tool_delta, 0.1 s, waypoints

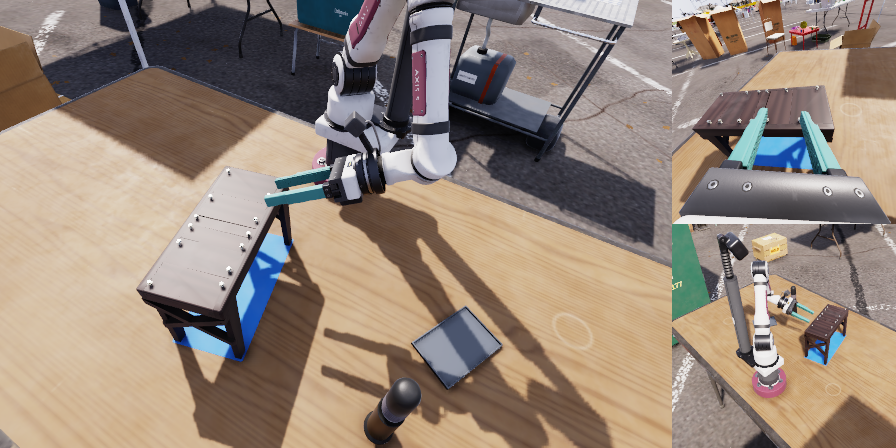R -69 392 403, -93 36 5, 15 25 96, 48. Camera 619, 5 76 65, 100 -7 0

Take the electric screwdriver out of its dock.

R497460483488472538516
